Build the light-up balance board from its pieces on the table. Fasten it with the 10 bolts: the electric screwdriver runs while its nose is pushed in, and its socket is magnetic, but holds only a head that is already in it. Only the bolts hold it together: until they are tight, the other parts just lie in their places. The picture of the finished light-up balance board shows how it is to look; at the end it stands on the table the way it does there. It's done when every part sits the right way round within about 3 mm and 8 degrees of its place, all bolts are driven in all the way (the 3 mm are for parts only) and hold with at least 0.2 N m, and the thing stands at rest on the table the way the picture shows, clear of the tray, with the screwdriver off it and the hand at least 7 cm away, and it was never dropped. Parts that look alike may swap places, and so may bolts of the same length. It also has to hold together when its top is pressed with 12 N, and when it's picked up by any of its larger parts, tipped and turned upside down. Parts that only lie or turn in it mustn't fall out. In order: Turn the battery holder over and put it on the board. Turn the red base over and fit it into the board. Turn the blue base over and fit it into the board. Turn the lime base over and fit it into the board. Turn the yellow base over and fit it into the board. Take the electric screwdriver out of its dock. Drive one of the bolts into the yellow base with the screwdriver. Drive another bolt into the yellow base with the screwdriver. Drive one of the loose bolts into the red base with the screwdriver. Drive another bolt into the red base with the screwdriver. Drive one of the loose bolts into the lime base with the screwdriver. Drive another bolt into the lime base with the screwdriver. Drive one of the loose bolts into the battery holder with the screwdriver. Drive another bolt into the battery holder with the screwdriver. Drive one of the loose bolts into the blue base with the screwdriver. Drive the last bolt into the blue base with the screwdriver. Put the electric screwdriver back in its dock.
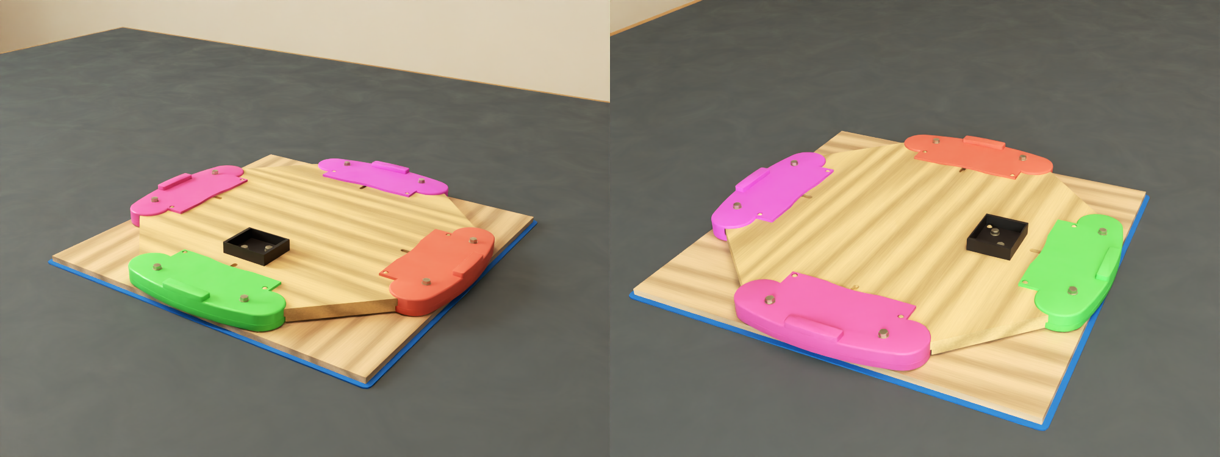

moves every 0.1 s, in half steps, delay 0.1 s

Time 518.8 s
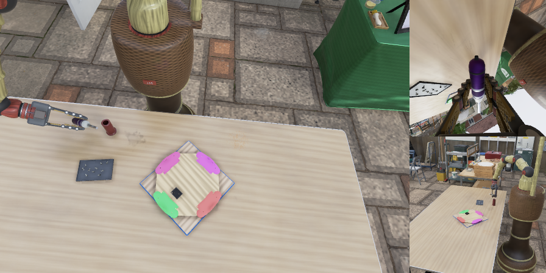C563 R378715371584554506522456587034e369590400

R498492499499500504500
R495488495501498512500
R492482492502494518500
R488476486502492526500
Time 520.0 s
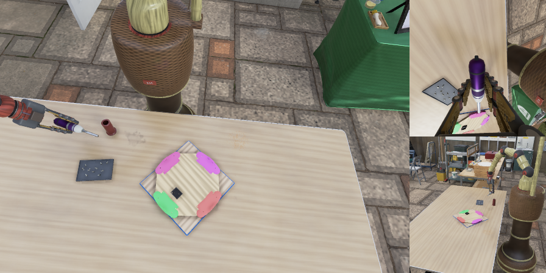C563 R373704360538590520532467589034e390557393

R506468476502492534500
R511468477502492534500
R511470477504492534500
R513470478505492536500
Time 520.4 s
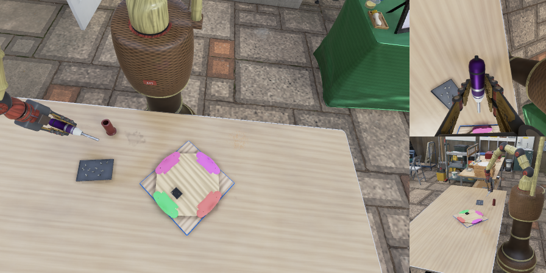C563 R374698355513596523535473590034e403548390

R517474477505490536500
R521476478502490534500
R523478478502492534500
R525478477503492536500
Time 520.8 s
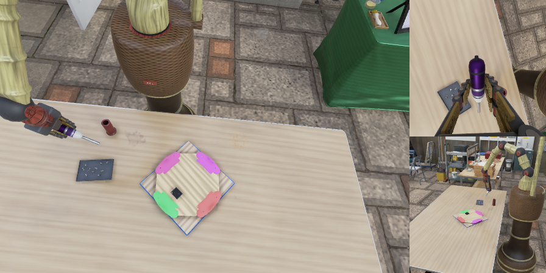C563 R377695351489596526535479591034e413544388

R527482477505492536500
R529484476505492536500
R530490480505492536500
R532490480503490536500
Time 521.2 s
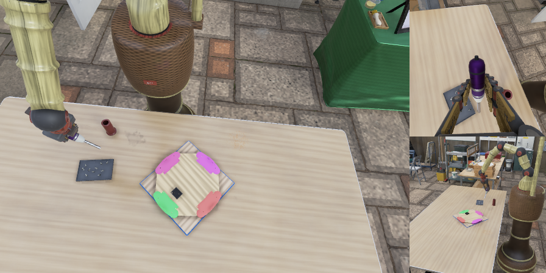C563 R382692345463589527534486593034e426543384

R534490481502490534500
R536492479502492534500
R538496478505492536500
R540500480505492536500
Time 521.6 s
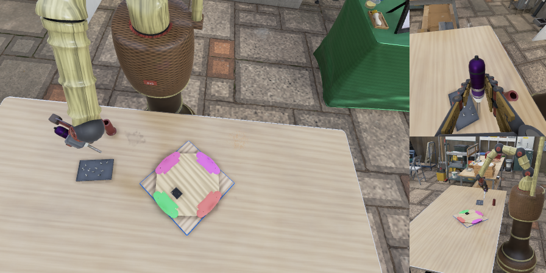C563 R390691340437573526530492595034e442551377

R541504482503490536500
R539504482503490536500
R539506484503492536500
R538510486502492533500
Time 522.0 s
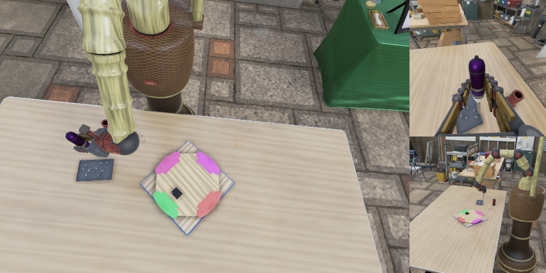C563 R398692336421556523526496596034e452560372

R534516487501492529500
R524520490502494524500
R515520494502496516500
R506518499500496510500
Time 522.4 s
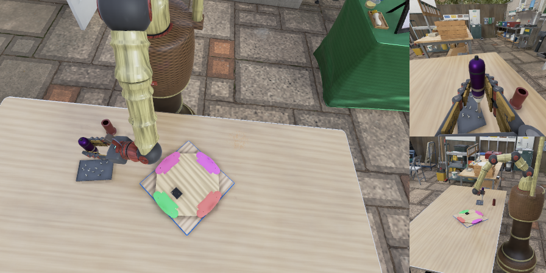C563 R405696333410538521522499598034e463574366

R500512500
R499506504
R499500502
hold
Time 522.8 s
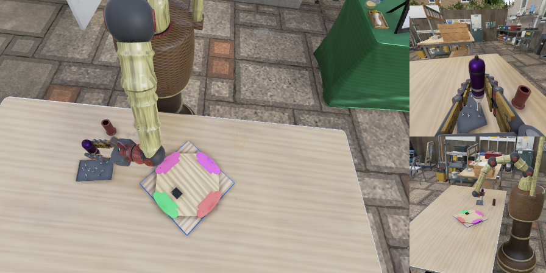C563 R405699332409536519521500598034e465580365

hold
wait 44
R500498502
R502502501
R506506499
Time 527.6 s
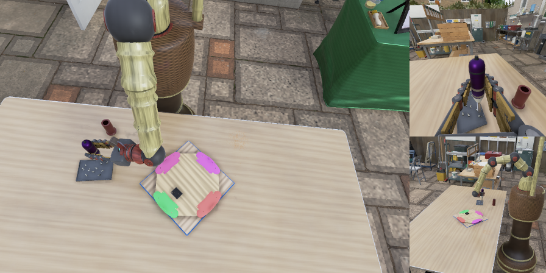C563 R405699332409536519521500598034e465580365

R506508499502500500500
R506508499
R502508501500500500500
R500506502
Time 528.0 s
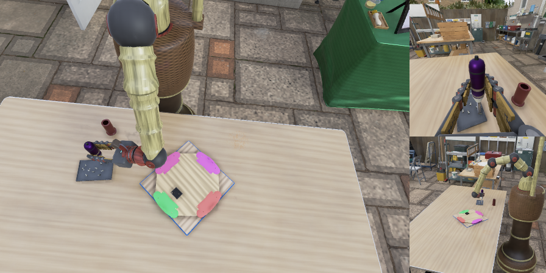C563 R407702331409536520521499598034e465582364

R499502502
R499500502
R499500502
R500500502500504500500
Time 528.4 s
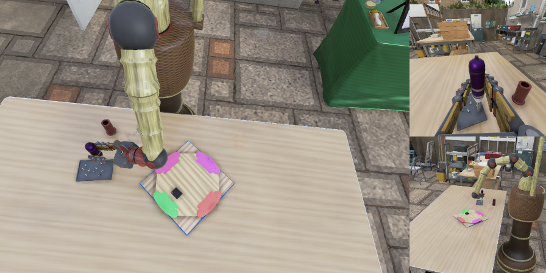C563 R407703331409536520521500598034e466584364

R505500503500512500500
R507500504500520498500
R512498505500528498500
R514500505500530498500
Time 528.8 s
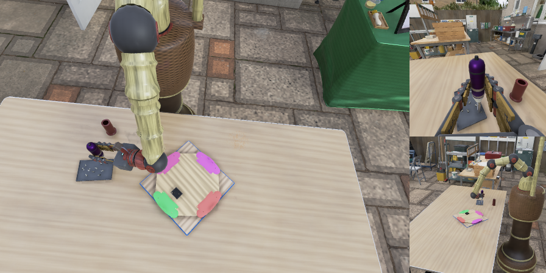C563 R409703332411535529531500595034e465587361

R512500505500526498500
R505498505500520498500
R501498506
R499496504
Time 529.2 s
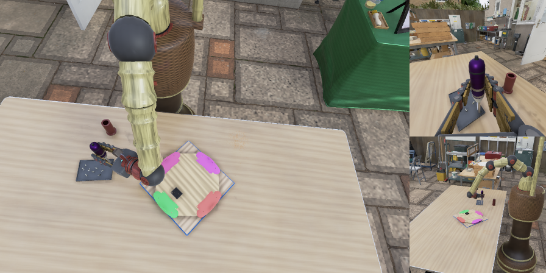C563 R411703332417535543546499589034e464590359

R499494504
R499490504
R497486503500502500500
R497484503
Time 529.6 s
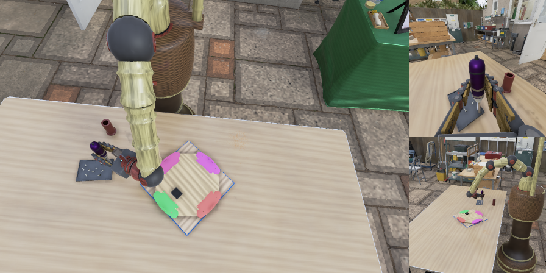C563 R411703332418536544547499588034e464590360

R497486503500500500500
R496490499501496498500
R490490494504492493500
R483490490509490485500
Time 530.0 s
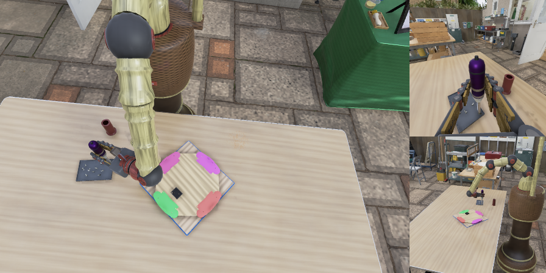C563 R410701332418537543546498589034e463587360

R475492483512486481500
R468496479513482476500
R468500477514480474500
R471500476514478474500
